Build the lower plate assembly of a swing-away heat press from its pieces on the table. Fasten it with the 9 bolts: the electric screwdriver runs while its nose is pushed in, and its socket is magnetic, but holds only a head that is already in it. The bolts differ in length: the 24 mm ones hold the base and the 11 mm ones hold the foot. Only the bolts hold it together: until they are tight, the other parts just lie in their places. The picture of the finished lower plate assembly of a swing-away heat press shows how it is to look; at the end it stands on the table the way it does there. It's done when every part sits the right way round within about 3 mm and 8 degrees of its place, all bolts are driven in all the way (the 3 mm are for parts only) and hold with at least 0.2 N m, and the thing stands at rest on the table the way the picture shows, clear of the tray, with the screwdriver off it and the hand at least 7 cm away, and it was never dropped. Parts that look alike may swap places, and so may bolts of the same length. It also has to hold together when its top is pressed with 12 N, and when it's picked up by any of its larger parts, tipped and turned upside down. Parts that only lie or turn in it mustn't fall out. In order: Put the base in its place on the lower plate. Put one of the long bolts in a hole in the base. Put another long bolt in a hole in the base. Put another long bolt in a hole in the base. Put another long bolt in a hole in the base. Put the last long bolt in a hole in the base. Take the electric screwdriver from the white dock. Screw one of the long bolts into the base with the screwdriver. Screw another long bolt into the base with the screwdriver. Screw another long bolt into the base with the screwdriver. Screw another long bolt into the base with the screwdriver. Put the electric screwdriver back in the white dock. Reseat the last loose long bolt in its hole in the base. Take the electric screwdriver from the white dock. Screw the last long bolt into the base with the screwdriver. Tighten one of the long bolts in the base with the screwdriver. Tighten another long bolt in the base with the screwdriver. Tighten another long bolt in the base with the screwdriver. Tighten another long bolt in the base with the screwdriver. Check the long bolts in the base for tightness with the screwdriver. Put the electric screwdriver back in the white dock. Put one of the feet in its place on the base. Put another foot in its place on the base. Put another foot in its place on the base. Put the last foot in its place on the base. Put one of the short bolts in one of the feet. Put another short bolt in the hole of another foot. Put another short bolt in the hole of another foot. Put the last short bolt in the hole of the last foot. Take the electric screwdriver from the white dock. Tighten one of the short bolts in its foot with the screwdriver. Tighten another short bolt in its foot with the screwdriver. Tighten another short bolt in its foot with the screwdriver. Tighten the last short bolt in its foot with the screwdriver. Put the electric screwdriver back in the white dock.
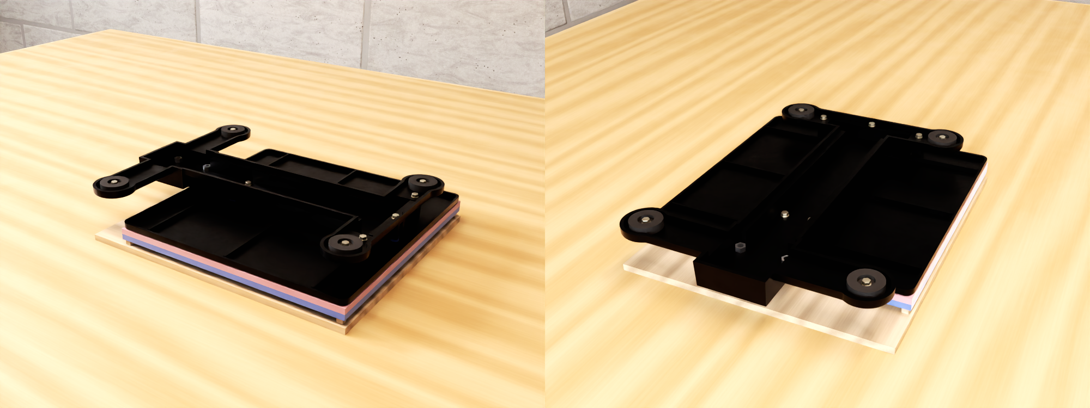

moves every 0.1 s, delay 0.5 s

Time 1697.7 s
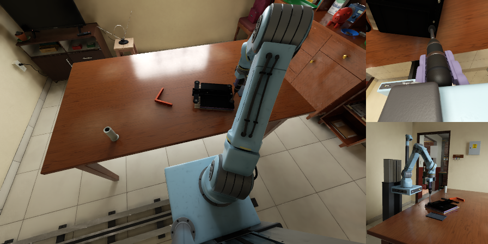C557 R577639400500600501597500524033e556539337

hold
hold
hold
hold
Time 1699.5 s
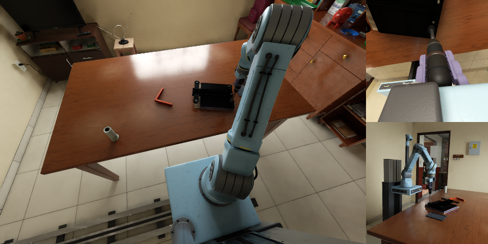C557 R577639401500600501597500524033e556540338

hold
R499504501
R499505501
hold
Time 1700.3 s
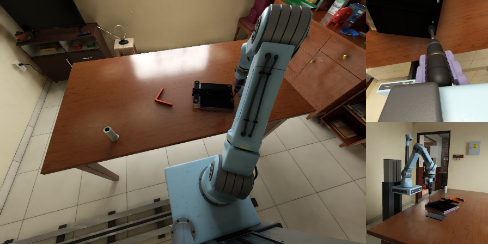C557 R577640401500600501597499524033e556540338

hold
hold
hold
hold
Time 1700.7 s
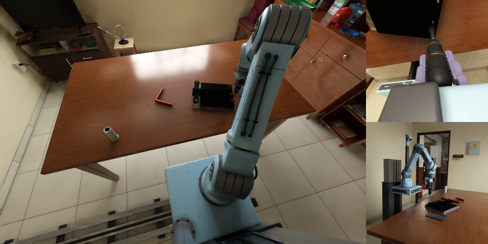C557 R578640401500600501597499523033e556540338

hold
hold
hold
hold
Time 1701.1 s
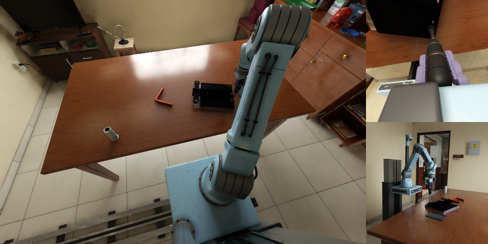C557 R578640401500600501597499523033e556540338

R499506501
hold
R499505500
hold
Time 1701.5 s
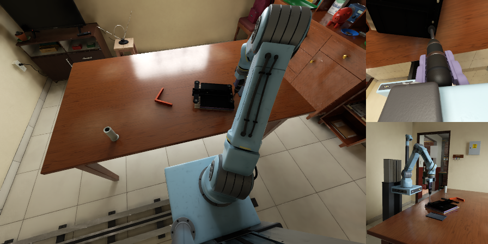C557 R578640401500600501597499523033e556540338

hold
hold
hold
R499505501
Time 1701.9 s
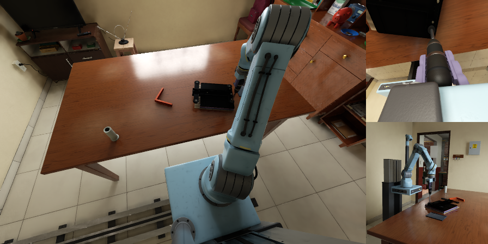C557 R578640401500600501597499523033e556540338

hold
hold
hold
hold
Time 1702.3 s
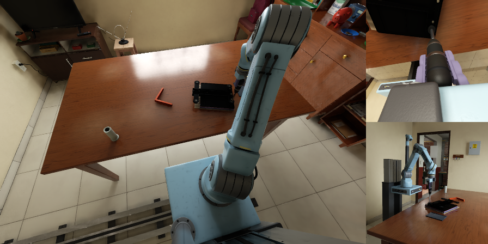C557 R578640400500600501597499523033e556540338

hold
hold
hold
hold
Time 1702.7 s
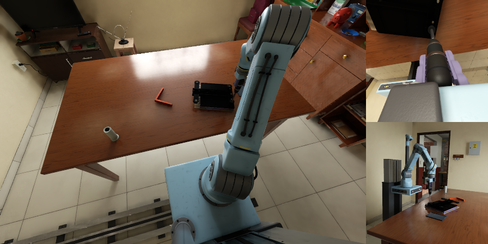C557 R578640401500600501597499523033e556540338

hold
hold
hold
hold
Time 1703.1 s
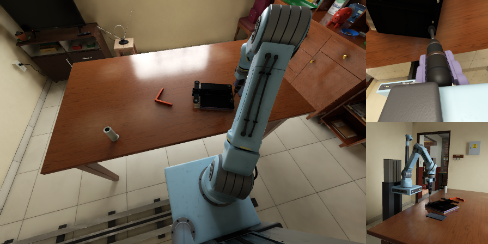C557 R578640401500600501597499523033e556540338

hold
hold
hold
hold
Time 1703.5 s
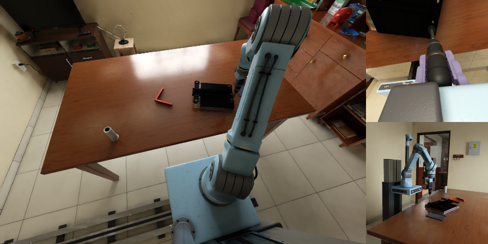C557 R578640401500600501597499523033e556540338

hold
hold
hold
R498504500
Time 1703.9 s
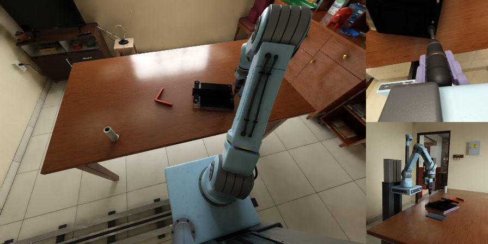C557 R578640401500600501597499523033e556540338

hold
hold
R498503501
hold
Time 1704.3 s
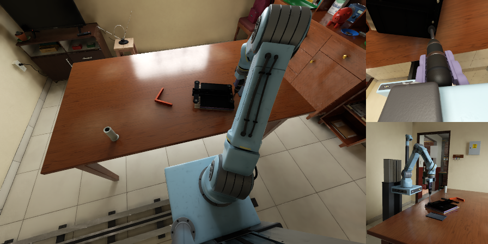C557 R578640401500600501597499523033e556540338

hold
R498504500
hold
hold
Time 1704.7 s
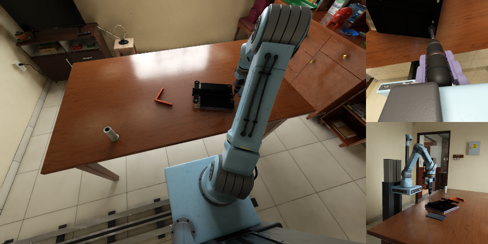C557 R577639401501600501597499523033e555540338

hold
hold
hold
R499503500
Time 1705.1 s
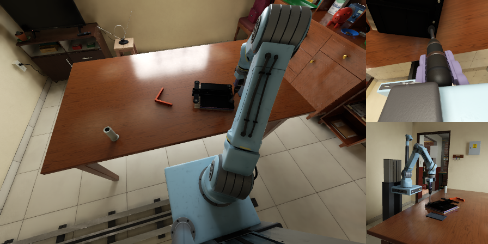C557 R577639401500600501597500523033e556540338

hold
hold
hold
hold
